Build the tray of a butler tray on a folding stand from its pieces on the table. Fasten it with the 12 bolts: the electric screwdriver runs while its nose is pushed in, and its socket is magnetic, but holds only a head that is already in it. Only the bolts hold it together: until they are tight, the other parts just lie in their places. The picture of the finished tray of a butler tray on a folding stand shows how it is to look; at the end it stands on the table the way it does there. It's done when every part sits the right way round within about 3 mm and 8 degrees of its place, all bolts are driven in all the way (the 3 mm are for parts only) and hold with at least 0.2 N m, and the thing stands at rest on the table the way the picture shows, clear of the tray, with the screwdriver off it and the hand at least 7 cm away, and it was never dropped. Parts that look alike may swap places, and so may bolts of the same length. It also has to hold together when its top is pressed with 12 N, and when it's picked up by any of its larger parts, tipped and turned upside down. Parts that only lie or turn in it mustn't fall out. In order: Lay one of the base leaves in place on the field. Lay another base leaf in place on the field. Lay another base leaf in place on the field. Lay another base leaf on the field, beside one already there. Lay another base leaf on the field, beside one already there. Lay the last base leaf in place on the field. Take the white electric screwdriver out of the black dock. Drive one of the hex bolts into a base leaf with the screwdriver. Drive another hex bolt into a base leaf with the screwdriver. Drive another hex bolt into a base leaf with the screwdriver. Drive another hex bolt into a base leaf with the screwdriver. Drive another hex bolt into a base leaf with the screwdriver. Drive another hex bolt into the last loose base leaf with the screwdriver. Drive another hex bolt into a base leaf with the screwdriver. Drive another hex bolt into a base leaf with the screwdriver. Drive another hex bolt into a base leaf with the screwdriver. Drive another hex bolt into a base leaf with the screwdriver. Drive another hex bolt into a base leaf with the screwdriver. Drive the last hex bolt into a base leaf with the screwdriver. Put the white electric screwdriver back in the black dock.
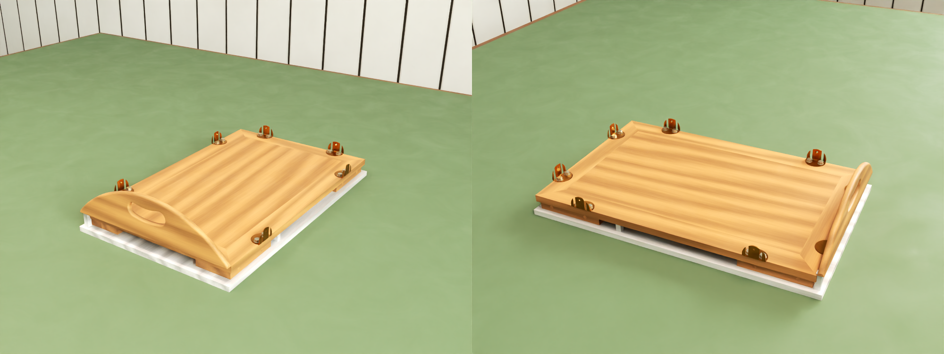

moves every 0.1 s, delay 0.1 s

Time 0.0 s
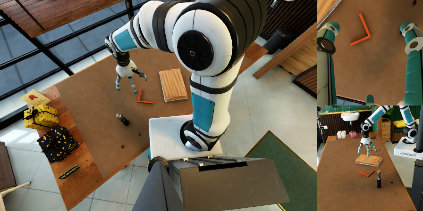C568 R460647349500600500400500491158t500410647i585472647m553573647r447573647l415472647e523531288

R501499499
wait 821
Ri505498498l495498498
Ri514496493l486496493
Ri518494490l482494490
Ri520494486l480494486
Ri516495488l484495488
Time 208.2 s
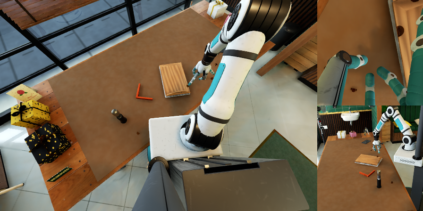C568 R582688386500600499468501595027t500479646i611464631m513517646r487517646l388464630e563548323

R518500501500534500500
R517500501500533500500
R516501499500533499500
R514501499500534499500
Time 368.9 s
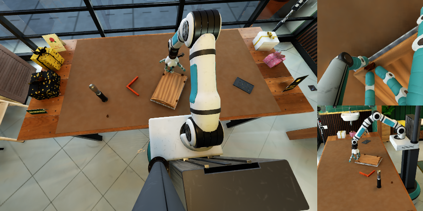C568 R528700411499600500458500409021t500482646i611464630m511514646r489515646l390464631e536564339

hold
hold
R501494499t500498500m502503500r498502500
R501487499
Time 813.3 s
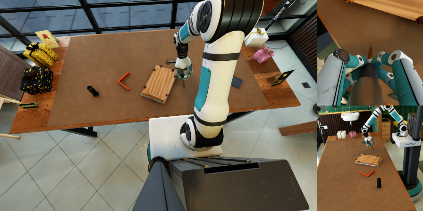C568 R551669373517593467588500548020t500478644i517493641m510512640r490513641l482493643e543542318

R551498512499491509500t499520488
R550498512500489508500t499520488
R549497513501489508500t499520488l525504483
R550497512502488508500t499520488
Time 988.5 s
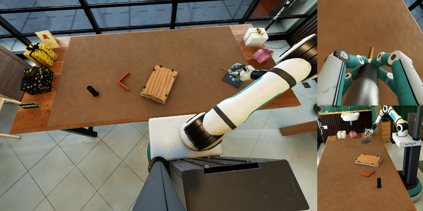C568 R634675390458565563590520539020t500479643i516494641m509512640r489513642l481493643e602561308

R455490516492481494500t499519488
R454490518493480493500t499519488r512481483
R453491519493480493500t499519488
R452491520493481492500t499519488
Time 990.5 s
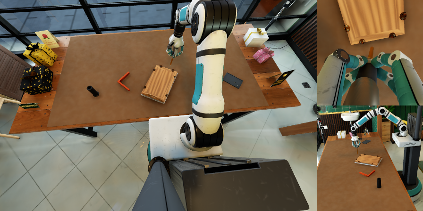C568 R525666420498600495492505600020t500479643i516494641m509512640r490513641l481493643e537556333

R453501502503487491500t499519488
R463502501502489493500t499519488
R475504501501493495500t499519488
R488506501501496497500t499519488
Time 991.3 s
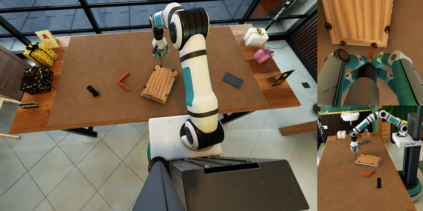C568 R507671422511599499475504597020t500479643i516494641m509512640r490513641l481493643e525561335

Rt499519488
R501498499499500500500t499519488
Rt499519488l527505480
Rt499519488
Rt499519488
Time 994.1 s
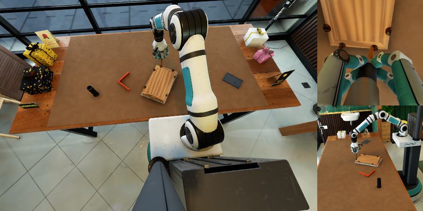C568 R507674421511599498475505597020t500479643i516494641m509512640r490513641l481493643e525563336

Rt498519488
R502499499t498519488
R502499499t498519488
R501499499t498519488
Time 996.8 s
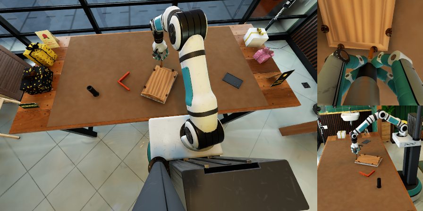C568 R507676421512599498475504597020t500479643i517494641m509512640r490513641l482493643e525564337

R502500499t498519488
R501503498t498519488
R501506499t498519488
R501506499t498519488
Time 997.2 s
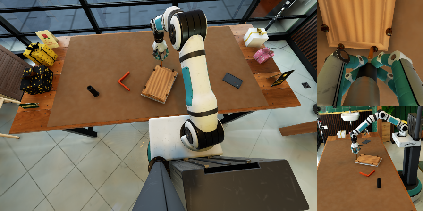C568 R507677422511599498475505597020t500479643i516494641m509512640r490513641l482493642e525564337

R501505499t498519488
Rt498519488
Rt498519488
Rt498519488r511480483
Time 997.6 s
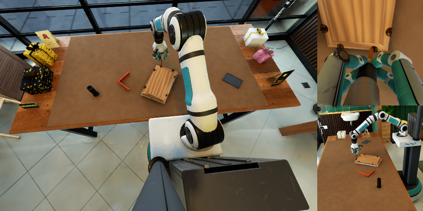C568 R507677422511599498475505597020t500479643i517492641m511511640r491513641l482495642e525565338

Rt498519488i480509487m487488489r509479484l527502481
Rt499519488i480511486l527499481
R501504498t499519488m486488489l527501481
Rt499519488
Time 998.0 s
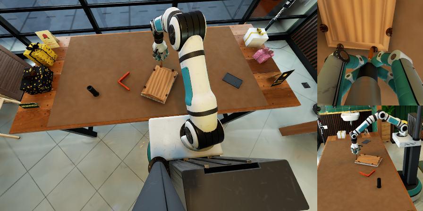C568 R507677422511599498475505597020t500479643i517493641m511511640r492513641l482494642e525565338

Rt499519488
Rt499519488
Rt499519488r509480485
R502503499t499519488
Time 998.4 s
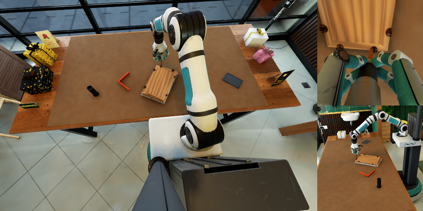C568 R507677422511599498475505597020t500479643i517493641m511512640r491513641l482494642e525565337

Rt499519488
Rt499519488
Rt499519488
R502504498t499519488
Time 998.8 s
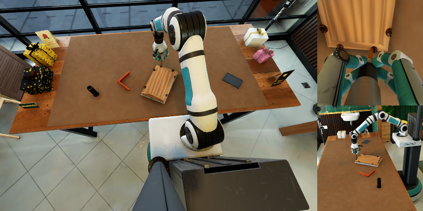C568 R507677422511599498475505597020t500479643i517493641m511512640r491513641l482494642e525565338

Rt499519488
Rt499519488l527502481
Rt499519488
Rt499519488m487487488r509480485
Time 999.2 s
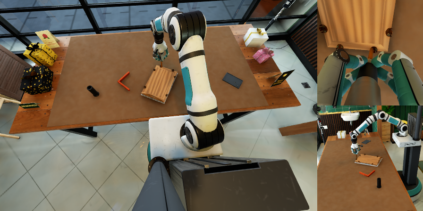C568 R507677422511599498475505597020t500479643i517493641m510512640r491513641l482494642e525565338

R501504499t499519488
Rt499519488i479509485
Rt499519487
Rt499520487r509480485
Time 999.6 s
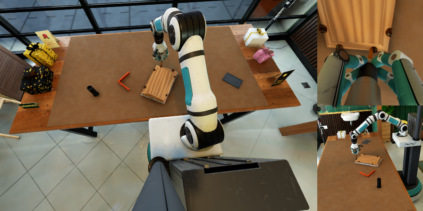C568 R507678422511599498475505597020t500479643i517494641m510512640r491513641l482494642e525565338

R502503498t499520487m486488488r508479485l527501481
R501499498t499520488r507479485l527499481
R502496498t499520488l527501481
Rt499520488l527502481
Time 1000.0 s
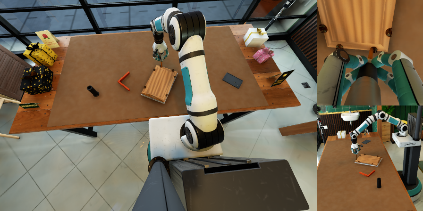C568 R507677422511599498475505597020t500478643i517494641m510512640r490513641l482493642e525564337

Rt499520487i479508485
Rt499520487
Rt499520487
hold
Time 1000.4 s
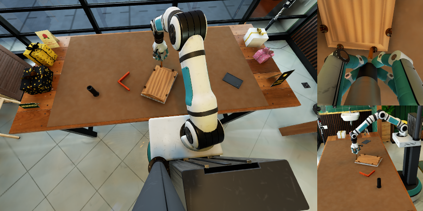C568 R507677422511599498475505597020t500478643i517494641m510512640r490513641l482493642e525564337

hold
Rm487486488
Rt499520488r509480486
Rt499520488i478507485l526503482
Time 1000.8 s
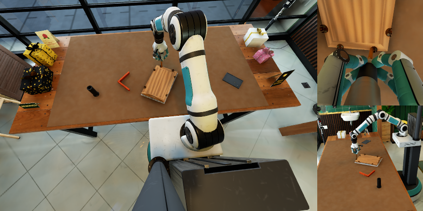C568 R507677422511599498475504597020t500478643i517494641m510512640r490513641l482493642e525564337

Rt499520488
Rt499520488
Rt499520488
Rt499520488
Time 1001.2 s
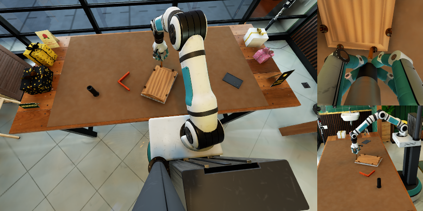C568 R507677422511599498475504597020t500478643i517494641m510512640r490513641l482493642e525564337

Rt499520488
Rt499520488
R502499498502500499500t499520488
R503498496505500500500t499520488m488486488
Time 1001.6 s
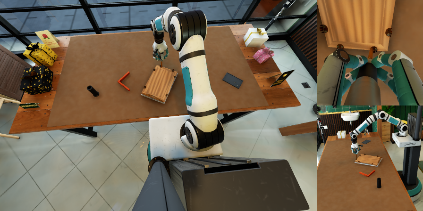C568 R507677421511599499475504597020t500478643i517494641m510512640r490513641l482493642e525563336

R502498492509500498500t499520488
R499499488512500495500t499520487
R496500486514500494500t499520487
R496500485516500493500t499520487
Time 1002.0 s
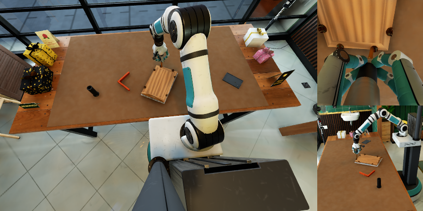C568 R507677418514598512475492596020t500478643i517494641m510512640r490513641l482493642e524555330

R496501485516500492500t499520487
R495502485515500493500t499520487l526504481
R496501488512500495500t499520487r510481485
R498498494t499520487i478506484
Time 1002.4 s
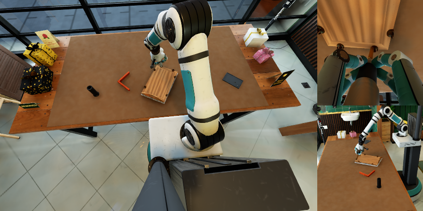C568 R505678413523591533473473593020t500478643i517494641m509512640r489513641l482493643e520550323

R500496499t499520487
R501495500t499520488i478506485
R500492498501500499500t499520488
R499488495t499520488i478505485l526505481
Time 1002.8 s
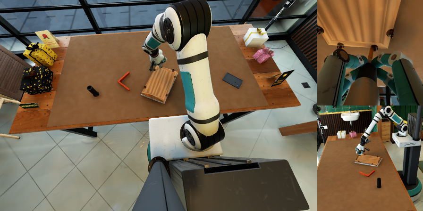C568 R504677412524590536473471592020t500478643i517494641m509512640r489513641l482493643e520549322

R499488494t499520488
Rt499520488
Rt499520487
Rt499520487m489485488r511481485
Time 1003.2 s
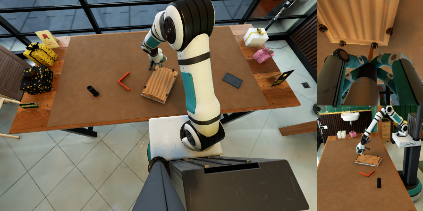C568 R504674411525590537473470591020t500478643i517494641m509512640r489513641l482493643e520548320

R501498499t499520487
Rt499520488
Rt499520488l526506481
Rt499520487
Rt499520487m490485488
Rt499520487
Rt499520487
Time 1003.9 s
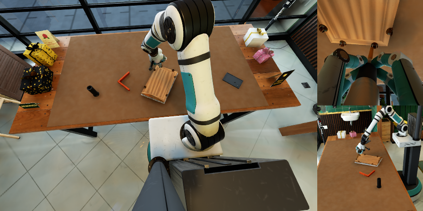C568 R504674411525590537473470591020t500478643i517494641m509512640r489513641l481493643e520548320

Rt499520487
Rt499520487
Rt499520488i478504485r511482485
Rt499520488
Rt499520487
Rt499520487
Rt499520487
Rt499520487
Rt499520487
Rt499520487
Rt499520487l526506481
Rt499520487
Rt499520487
Rt499520487r511482485
Rt499520487
Rt499520487
Rt499520487
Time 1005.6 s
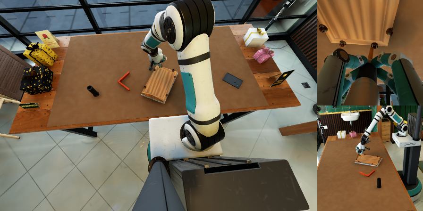C568 R504674411525590537473470591020t500478643i517494641m509512640r490513641l481493643e520548320

Rt499520487
Rt499520487
Rt499520487r512482485
Rt499520487
Rt499520487
Rt499520487
Rt499520487
Rt499520488
Rt499520488
Rt499520488
Rt499520488
Rt499520488
Rt499520488
Rt499520488
Rt499520488
Rt499520488
Rt499520488
Rt499520488
Rt499520488i477504485
Rt499520488
Rt499520488l526507481
Rt499520488
Rt499520488
Rt499520488l526506481
Rt499520488
Rt499520488r511482486
Rt499520488
Rt499520488
Rt499520488
Rt499520488
Rt499520488
R502497499t499520488
R507493498499501500500t499520488m490485489
R515489497t499520488
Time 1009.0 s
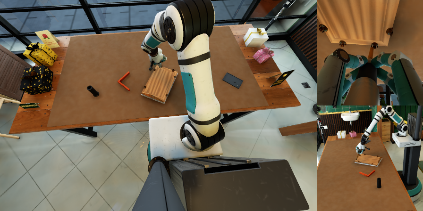C568 R505673410526590536473471592020t500478643i517494641m509512640r490513641l481493643e521547320

R529489496497502499500t499520488
R541491496495504497500t499520487m490485488
R547494495493505497500t499520487
R548496493493505497500t499520487
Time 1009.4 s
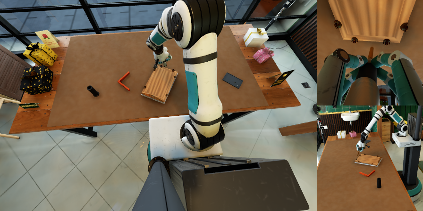C568 R518670409529591530476476594020t500478643i517493641m510512640r490513641l481493643e527545319

R548496495493505498500t499520487
R548495497493506499500t499520487
R549496497493506499500t499520487
R551498495493506499500t499520487
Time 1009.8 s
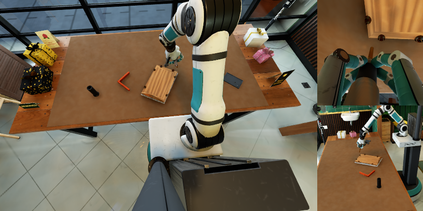C568 R539669407533593518484487598020t500478643i517493641m510512640r490513641l481493643e535544320

R552498495493506500500t499520487
R552496496494507501500t499520487i477504484
R552495496495507501500t499520487
R551496495495507502500t499520488
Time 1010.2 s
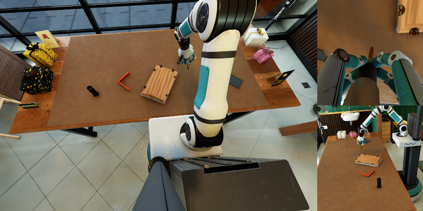C568 R561669405533594505493497600020t500478643i517493641m510512640r490513641l481494643e544545322

R552496495495507502500t499520488
R554496494495507503500t499520487
R555497494496506503500t499520487
R554498495497506503500t499520487
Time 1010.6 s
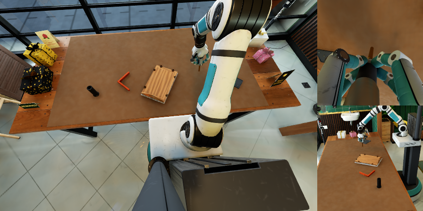C568 R584668402529596495504504600020t500478643i517493641m510512640r490513641l481494643e555547324

R553499494497506504500t499520488
R554497492498506504500t499520488l527505481
R554497491499506504500t499520487
R554497490499506504500t499520487
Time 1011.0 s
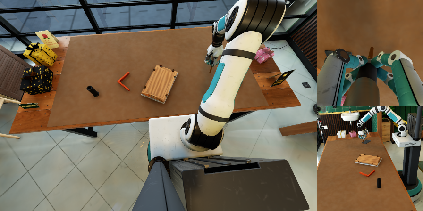C568 R607667399522597489512509599020t500478643i517493641m510512640r490513641l481493643e567552325

R554498490500505504500t499520488
R554498490500505504500t499520488
R552499488501504504500t499520488
R551500487502504503500t499520488
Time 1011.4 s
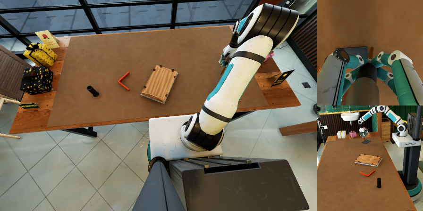C568 R631668395514598487519510598020t500478643i517493641m510512640r490513641l481493643e579557325

R551499485502504503500t499520488
R551499485502503504500t499520488
R548501486502503503500t499520488
R543504488503502503500t499520488
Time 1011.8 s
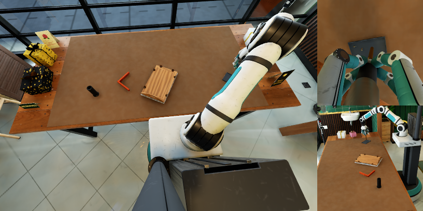C568 R653668389507599489524509597020t500478643i517493641m510512640r490513641l481493643e592565323

R531508492502501502500t499520488
R519513495501501501500t499520488
R507513498t499520488
R501511500499500500500t499520488
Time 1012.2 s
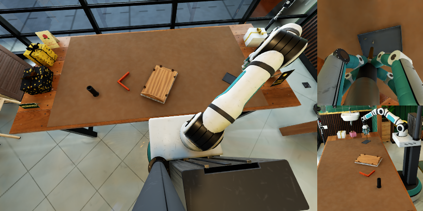C568 R665674386503600491526508596020t500478643i516493641m510512640r490513641l481493643e598573323

R499505501t499520488
Rt499520488
Rt499520488i478505485
Rt499520488
